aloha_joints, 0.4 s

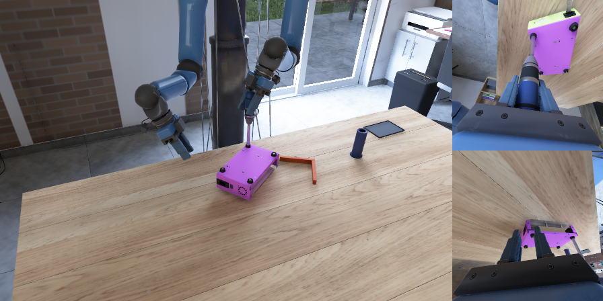R joints 40 6 97 31 -106 -92, 436 -375 896, 26 43 -87, -86 50 -1, 28. L joints -41 8 112 18 -95 -32, 388 -143 989, 10 -49 -87, 98 19 1, 38. Torso joints 745. Base. Camera 1356 -606 1547, -77 31 -56, 37 93 0
[-0.715, 0.137, 1.958, 0.315, -1.664, -0.566, 0.40, 0.703, 0.107, 1.695, 0.535, -1.857, -1.610, 0.30, 0.745, 0.000, 0.000, 0.000]

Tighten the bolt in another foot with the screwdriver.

[-0.715, 0.141, 1.961, 0.314, -1.672, -0.562, 0.30, 0.702, 0.108, 1.694, 0.535, -1.857, -1.610, 0.30, 0.745, 0.000, 0.000, 0.000]
